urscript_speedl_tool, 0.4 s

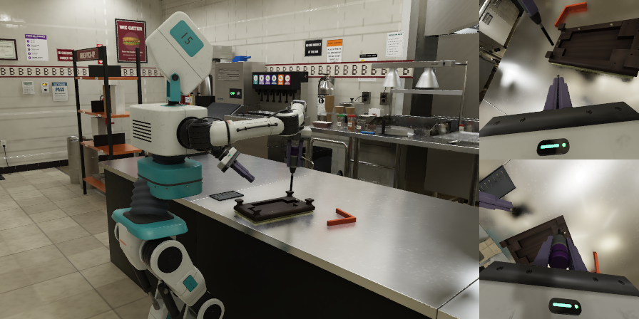R 241 387 1780, -4 99 12, 100 4 -2, 33. L 56 477 1858, 76 65 -8, -42 40 -81, 2. Base. Camera 588, 0 20 98, 100 0 0

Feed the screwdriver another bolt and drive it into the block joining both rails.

speedl(in_tool([-0.021, -0.123, -0.019, 0.32, 0.70, -0.61]), a=5) # right
rq_move(255) # right
speedl(in_tool([0.000, 0.000, 0.000, 0.00, 0.00, 0.00]), a=5) # left
rq_move(255) # left
set_base([0.000, 0.000, 0.000])
